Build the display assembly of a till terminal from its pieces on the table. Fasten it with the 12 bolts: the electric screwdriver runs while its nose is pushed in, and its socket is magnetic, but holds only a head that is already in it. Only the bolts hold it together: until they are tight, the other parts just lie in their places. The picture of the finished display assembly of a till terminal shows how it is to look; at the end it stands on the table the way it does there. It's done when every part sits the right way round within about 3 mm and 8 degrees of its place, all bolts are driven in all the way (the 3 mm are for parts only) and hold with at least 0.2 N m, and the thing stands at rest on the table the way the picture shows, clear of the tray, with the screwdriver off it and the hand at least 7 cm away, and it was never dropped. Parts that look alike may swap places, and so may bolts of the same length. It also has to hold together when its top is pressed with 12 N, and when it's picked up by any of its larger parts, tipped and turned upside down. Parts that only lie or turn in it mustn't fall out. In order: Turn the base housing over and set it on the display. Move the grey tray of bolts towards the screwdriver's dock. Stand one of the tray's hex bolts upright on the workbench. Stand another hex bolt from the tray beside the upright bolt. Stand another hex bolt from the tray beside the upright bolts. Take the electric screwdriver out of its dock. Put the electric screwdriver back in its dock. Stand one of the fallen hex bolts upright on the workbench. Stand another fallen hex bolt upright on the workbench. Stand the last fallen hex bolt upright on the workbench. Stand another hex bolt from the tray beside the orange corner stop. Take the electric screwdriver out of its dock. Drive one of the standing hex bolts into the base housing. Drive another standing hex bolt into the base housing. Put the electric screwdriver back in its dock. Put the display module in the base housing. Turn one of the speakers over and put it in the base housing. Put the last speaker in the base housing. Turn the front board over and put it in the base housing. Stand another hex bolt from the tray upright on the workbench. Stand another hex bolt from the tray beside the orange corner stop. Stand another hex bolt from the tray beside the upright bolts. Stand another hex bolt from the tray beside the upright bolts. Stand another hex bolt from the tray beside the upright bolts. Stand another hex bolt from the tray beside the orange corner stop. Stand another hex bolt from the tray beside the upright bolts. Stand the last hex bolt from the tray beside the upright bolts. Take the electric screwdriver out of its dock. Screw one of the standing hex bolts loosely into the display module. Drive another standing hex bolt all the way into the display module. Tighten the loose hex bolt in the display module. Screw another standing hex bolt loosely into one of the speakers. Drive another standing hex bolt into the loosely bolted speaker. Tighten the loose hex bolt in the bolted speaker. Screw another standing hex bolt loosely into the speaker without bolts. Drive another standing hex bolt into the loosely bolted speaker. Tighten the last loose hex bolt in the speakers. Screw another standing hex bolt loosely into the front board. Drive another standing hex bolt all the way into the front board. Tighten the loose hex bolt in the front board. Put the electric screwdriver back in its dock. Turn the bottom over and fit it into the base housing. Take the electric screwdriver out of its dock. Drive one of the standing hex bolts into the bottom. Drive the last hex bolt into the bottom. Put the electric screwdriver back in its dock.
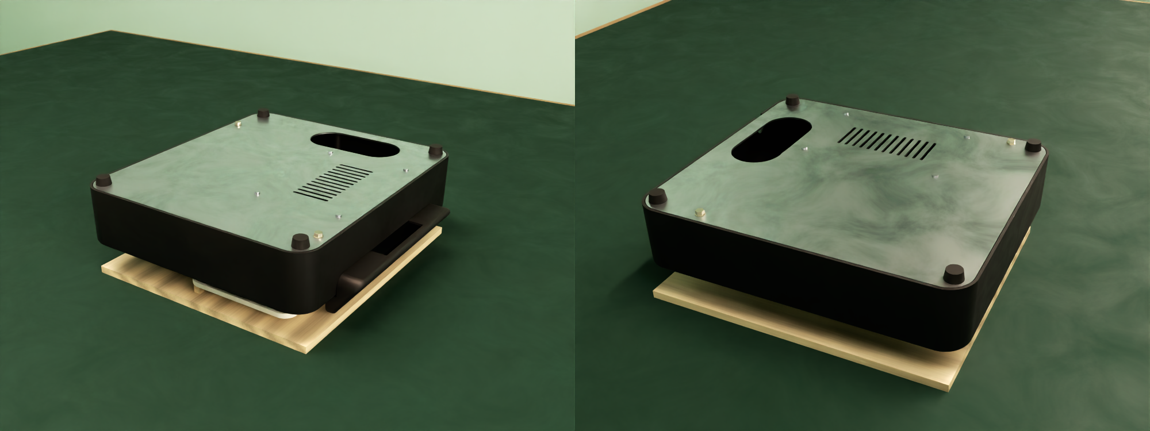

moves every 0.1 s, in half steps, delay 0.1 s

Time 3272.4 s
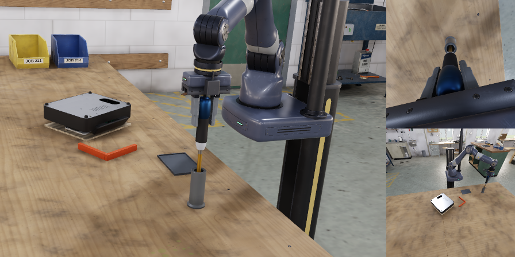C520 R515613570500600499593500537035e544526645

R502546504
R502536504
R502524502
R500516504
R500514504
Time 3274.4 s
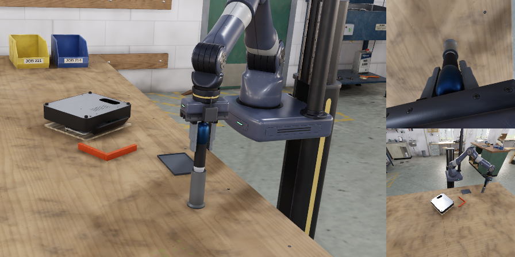C520 R515628570500600499593501537035e542531641

hold
hold
hold
hold
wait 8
R500492504
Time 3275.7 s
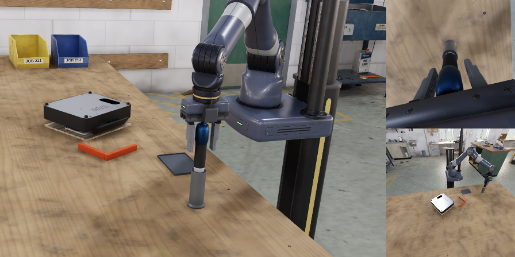C520 R515628570500600500593500537052e542531641

R500480504
R500462502
R500448502
R500434502
R500422504
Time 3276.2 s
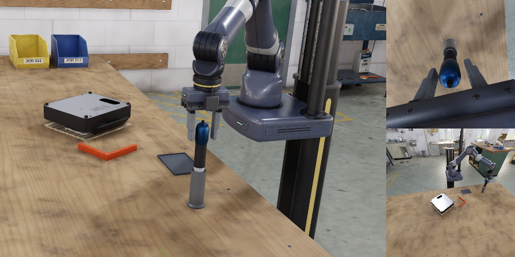C520 R515619570500600499593500537052e543528643

R502424504
R502432502
R500450502
R500468500
R500484500
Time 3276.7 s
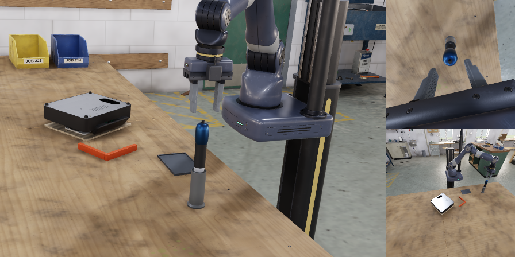C520 R515602571500600499593500537052e545523648

hold
hold
hold
hold
hold
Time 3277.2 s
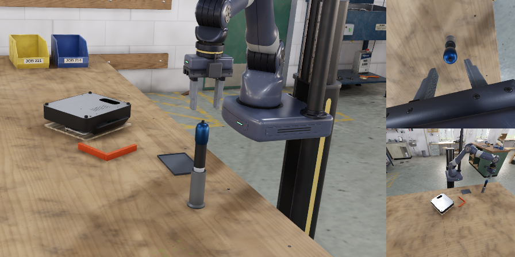C520 R515601570500600499593500537052e545523648

hold
hold
hold
hold
hold
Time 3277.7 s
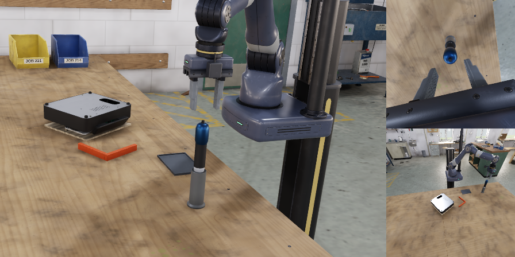C520 R515601570500600500593500537052e545523648

done
